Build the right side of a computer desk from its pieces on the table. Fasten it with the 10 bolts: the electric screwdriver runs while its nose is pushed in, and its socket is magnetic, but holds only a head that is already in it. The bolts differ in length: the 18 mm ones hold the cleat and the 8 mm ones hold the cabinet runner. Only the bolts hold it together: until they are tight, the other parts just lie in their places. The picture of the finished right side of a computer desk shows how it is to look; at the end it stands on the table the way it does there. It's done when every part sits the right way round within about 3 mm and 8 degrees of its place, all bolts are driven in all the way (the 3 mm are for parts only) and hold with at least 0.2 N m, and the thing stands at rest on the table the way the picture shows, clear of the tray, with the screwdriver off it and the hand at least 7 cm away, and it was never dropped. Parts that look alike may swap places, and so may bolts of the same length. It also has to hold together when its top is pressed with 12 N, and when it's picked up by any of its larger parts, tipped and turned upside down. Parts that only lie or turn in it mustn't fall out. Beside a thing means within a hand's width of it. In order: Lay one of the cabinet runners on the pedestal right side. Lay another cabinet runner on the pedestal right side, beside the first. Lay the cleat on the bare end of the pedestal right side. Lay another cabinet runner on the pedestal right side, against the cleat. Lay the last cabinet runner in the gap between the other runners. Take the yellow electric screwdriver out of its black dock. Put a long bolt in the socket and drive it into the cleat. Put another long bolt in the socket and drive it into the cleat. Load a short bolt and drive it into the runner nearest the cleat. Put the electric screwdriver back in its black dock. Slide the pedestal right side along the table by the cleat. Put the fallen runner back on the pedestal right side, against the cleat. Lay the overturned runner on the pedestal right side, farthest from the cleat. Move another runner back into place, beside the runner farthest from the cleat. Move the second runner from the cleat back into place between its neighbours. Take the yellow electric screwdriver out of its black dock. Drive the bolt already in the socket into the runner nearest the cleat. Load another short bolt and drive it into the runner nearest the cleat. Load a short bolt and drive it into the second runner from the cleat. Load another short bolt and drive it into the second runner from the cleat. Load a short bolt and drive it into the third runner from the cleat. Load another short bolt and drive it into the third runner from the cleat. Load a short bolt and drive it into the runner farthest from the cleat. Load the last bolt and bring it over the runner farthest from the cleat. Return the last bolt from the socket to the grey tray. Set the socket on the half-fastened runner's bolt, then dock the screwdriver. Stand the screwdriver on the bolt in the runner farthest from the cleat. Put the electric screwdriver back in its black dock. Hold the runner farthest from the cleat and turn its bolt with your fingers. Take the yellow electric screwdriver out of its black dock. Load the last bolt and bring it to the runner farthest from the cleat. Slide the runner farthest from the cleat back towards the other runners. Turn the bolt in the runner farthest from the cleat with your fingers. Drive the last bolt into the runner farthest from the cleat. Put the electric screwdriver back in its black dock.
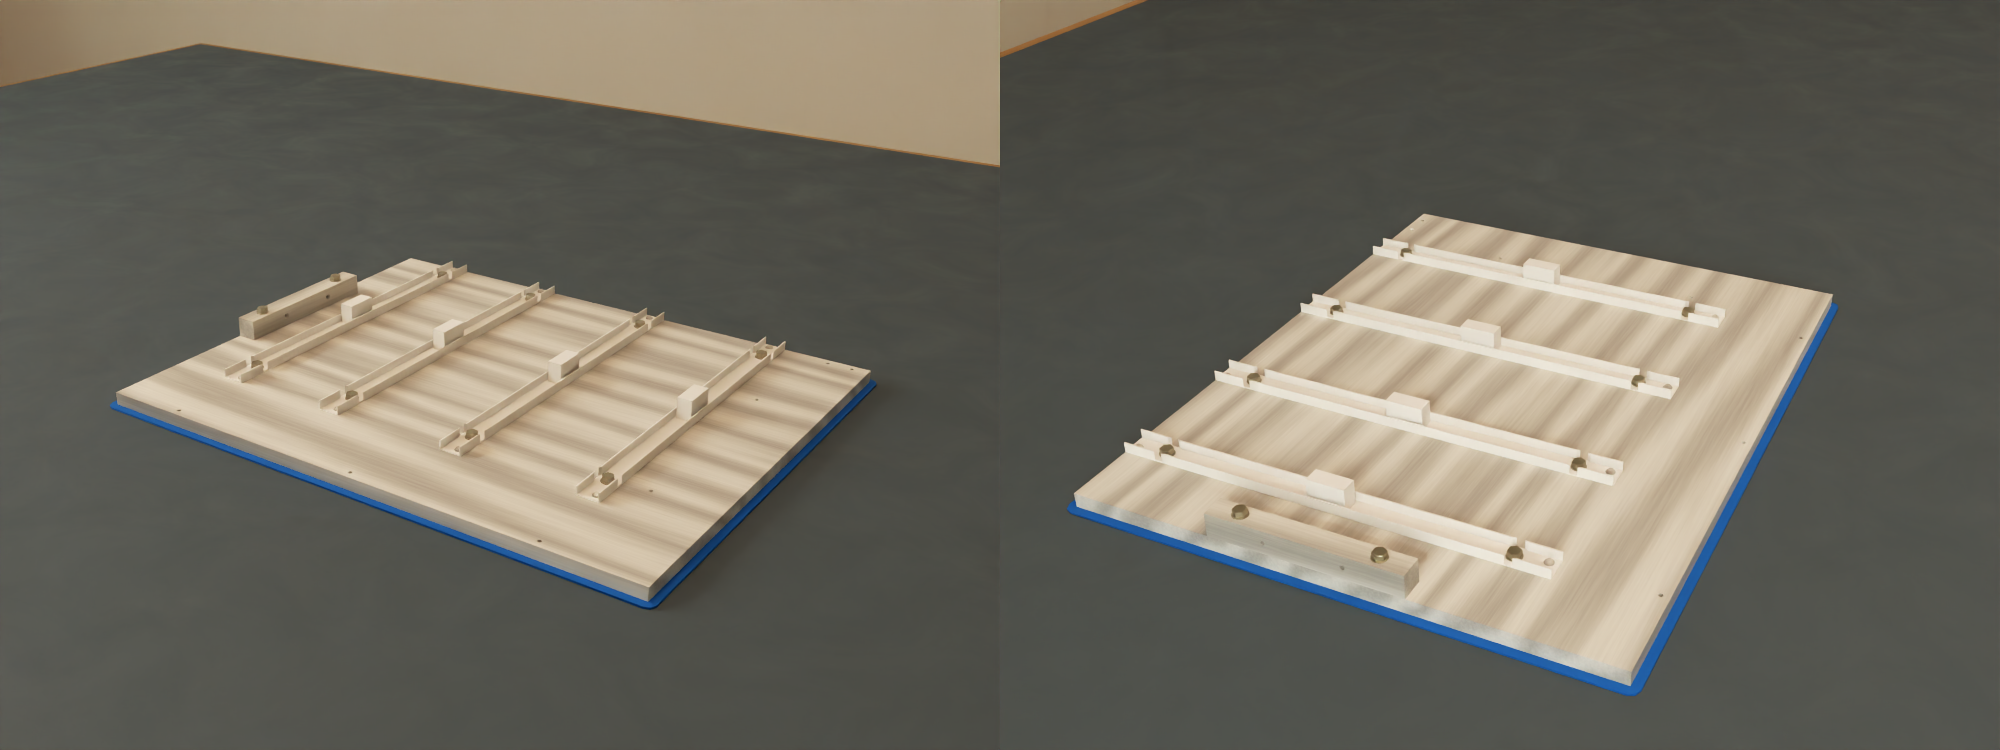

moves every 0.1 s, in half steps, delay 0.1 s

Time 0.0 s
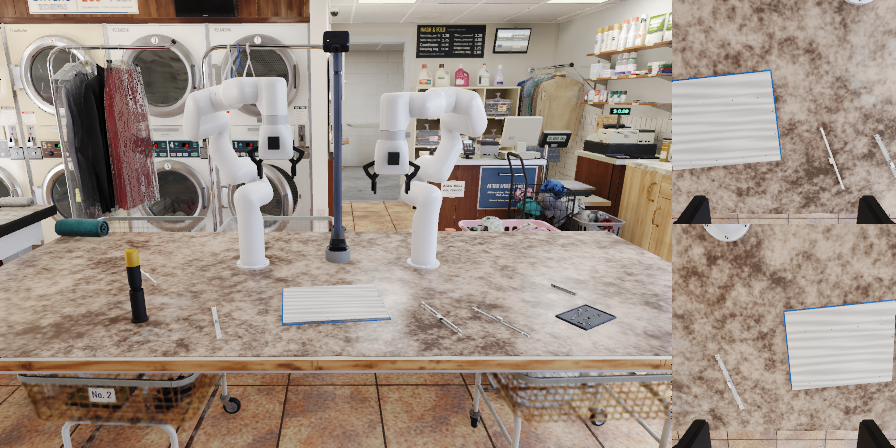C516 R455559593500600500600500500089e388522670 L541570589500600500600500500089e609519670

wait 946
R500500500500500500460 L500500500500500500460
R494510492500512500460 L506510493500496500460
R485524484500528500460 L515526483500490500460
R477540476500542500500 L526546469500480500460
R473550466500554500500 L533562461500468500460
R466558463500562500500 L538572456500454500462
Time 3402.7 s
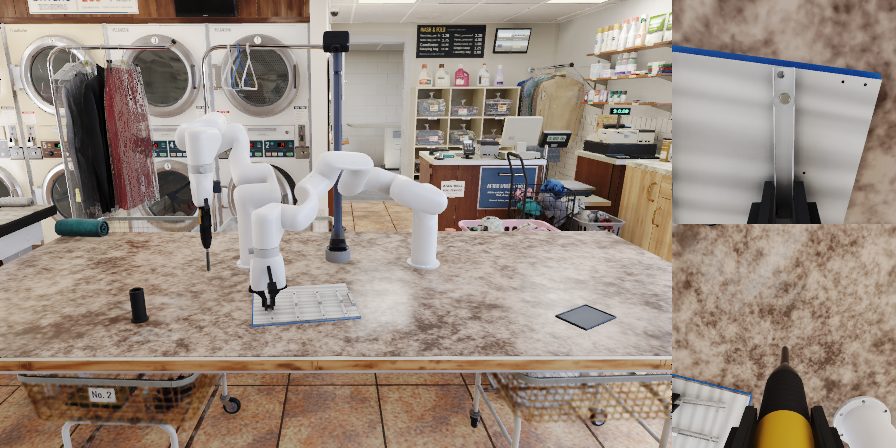C516 R394597604501600500458500591035e393538711 L448650563500600501404500472011e514570645

hold
hold
hold
hold
hold
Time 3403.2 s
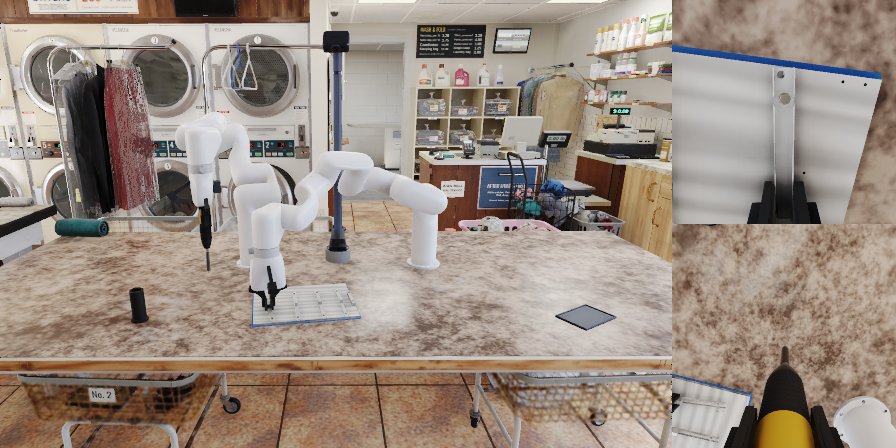C516 R394597604501600500458500591035e393538711 L448650563500600501404500472011e514570645

hold
hold
hold
hold
hold
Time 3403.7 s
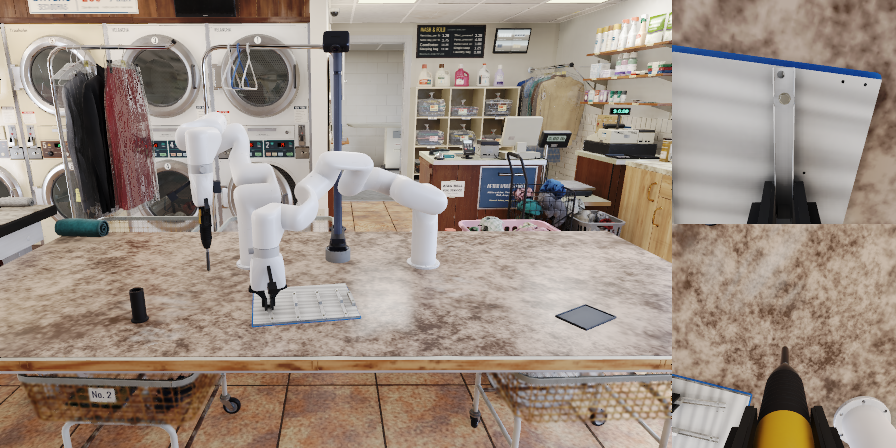C516 R394597604501600500458500591035e393538711 L448650563500600501404500472011e514570645

hold
hold
hold
hold
hold
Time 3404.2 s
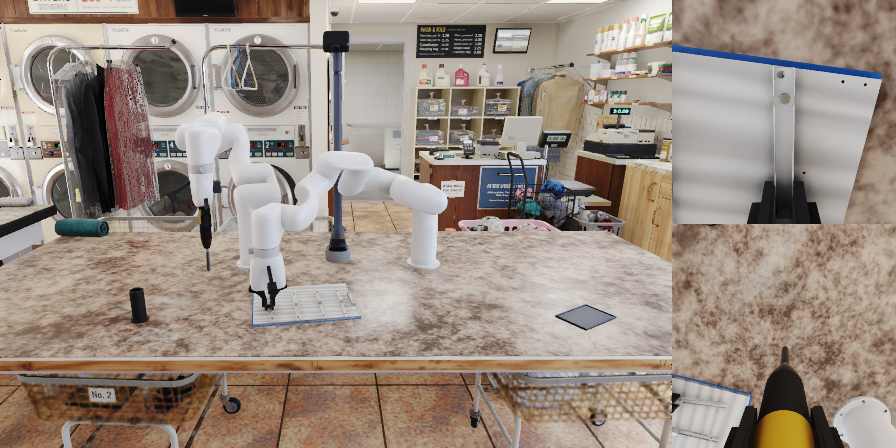C516 R394597604501600500458500591035e393538711 L448650563500600501404500472011e514570645

hold
hold
hold
hold
hold
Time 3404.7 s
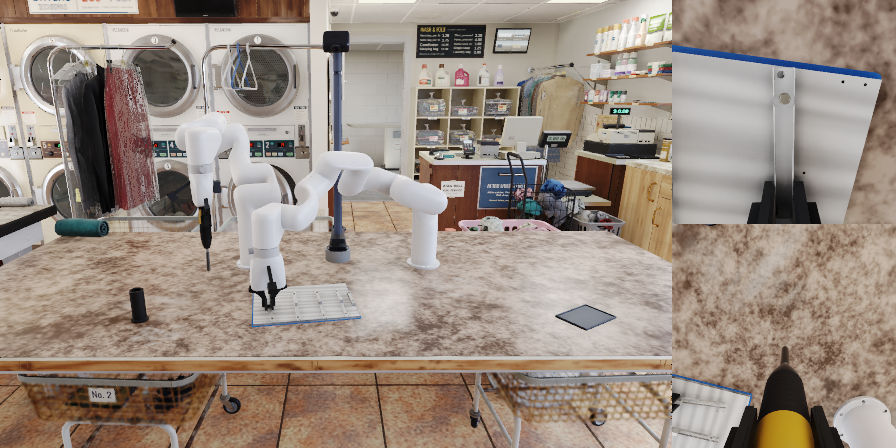C516 R394597604501600500458500591035e393538711 L448650563500600501404500472011e514570645

hold
hold
hold
hold
hold
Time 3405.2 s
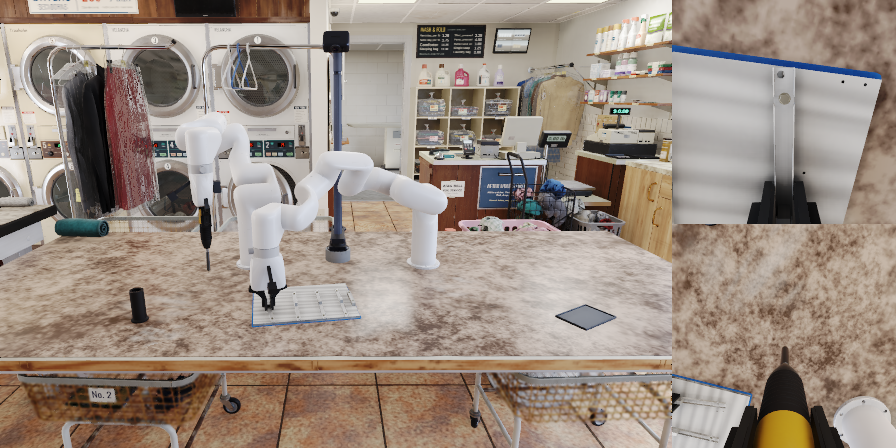C516 R394597604501600500458500591035e393538711 L448650563500600501404500472011e514570645

hold
hold
hold
hold
hold
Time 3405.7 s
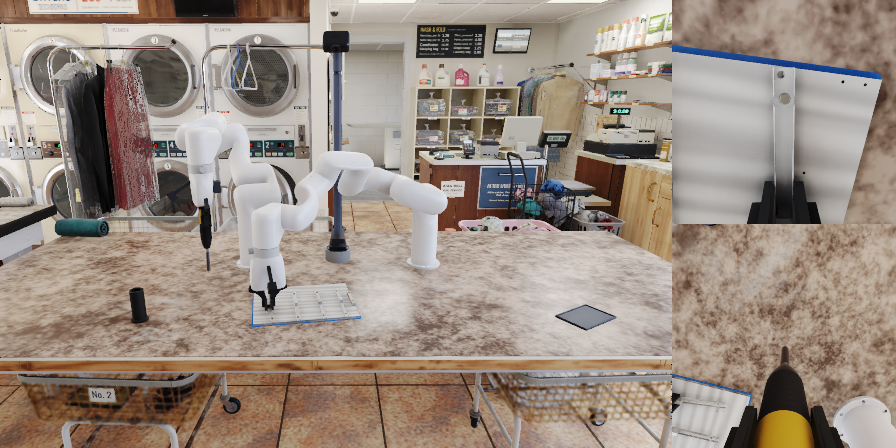C516 R394597604501600500458500591035e393538711 L448650563500600501404500472011e514570645

hold
hold
hold
hold
hold
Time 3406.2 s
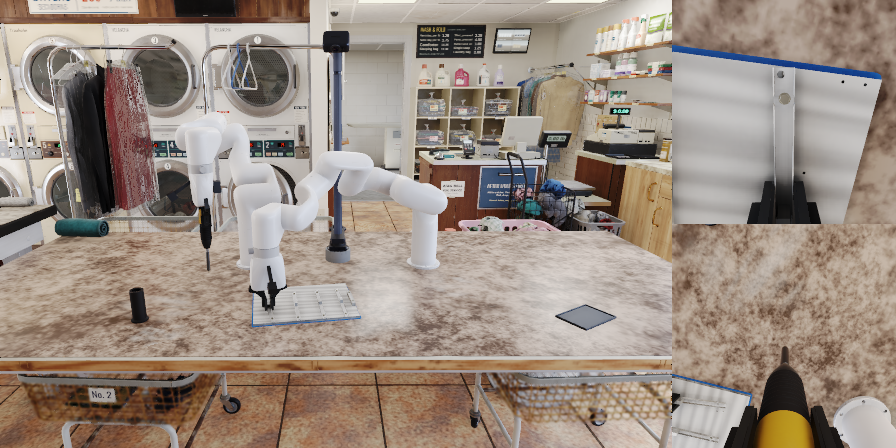C516 R394597604501600500458500591035e393538711 L448650563500600501404500472011e514570645

hold
hold
hold
hold
hold
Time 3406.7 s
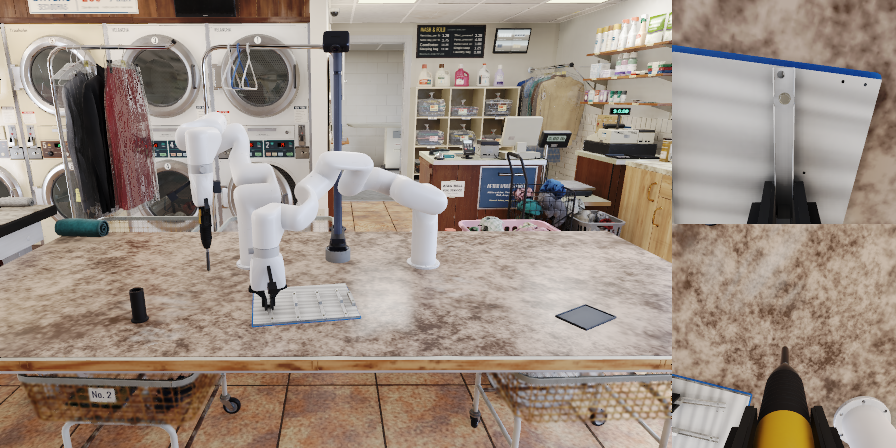C516 R394597604501600500458500591035e393538711 L448650563500600501404500472011e514570645

hold
hold
hold
hold
hold
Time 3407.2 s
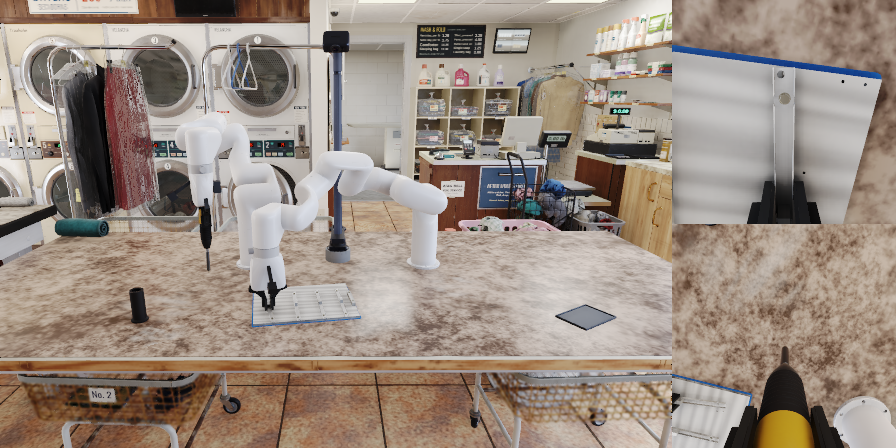C516 R394597604501600500458500591035e393538711 L448650563500600501404500472011e514570645

hold
hold
hold
hold
hold
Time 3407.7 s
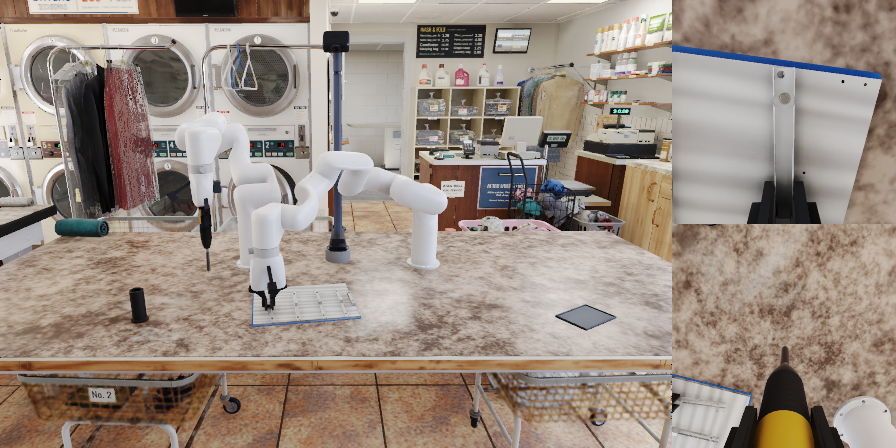C516 R394597604501600500458500591035e393538711 L448650563500600501404500472011e514570645

hold
hold
hold
hold
hold
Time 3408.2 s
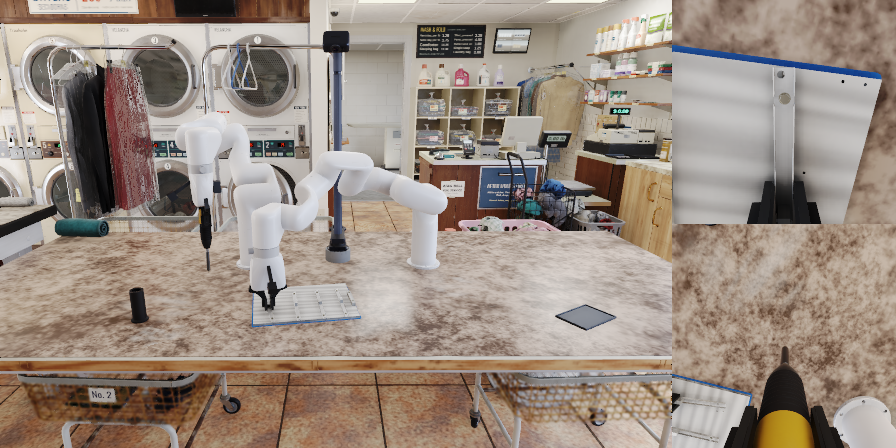C516 R394597604501600500458500591035e393538711 L448650563500600501404500472011e514570645

hold
hold
hold
hold
hold
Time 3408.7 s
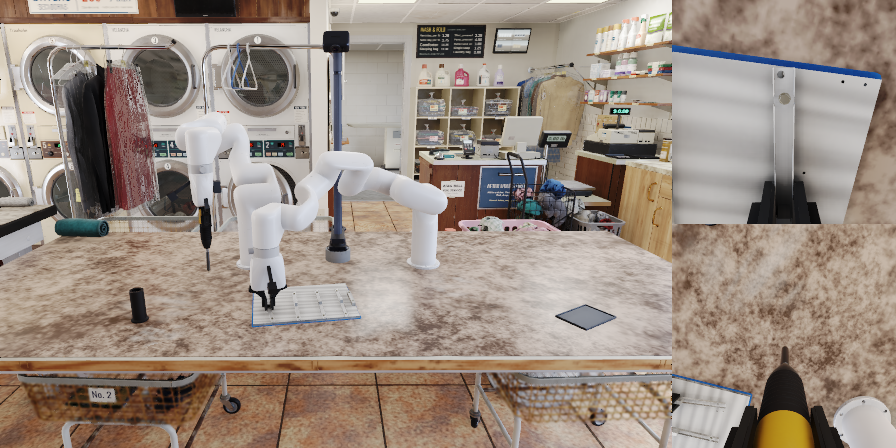C516 R394597604501600500458500591035e393538711 L448650563500600501404500472011e514570645

L500498500500502500500
L502498500500504500500
L502498500500504500500
L502498500502504500500
L502498500502504500500
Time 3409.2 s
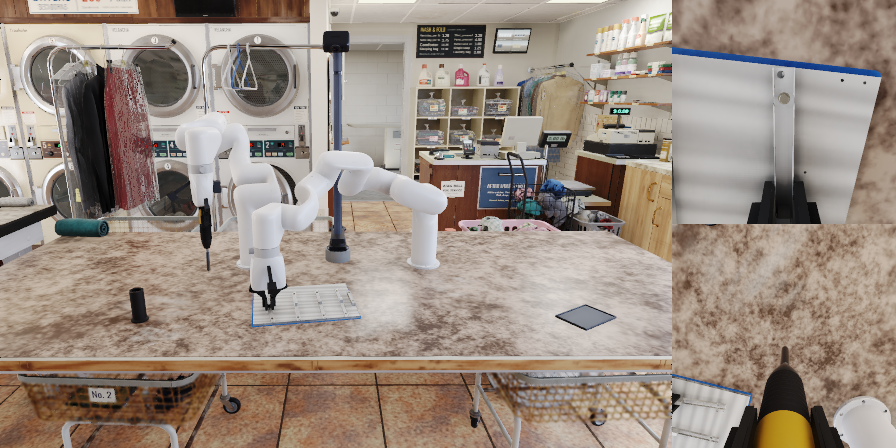C516 R394597604501600500458500591035e393538711 L449650563500600501403500474011e514570645

L504498501502506500500
hold
hold
hold
hold
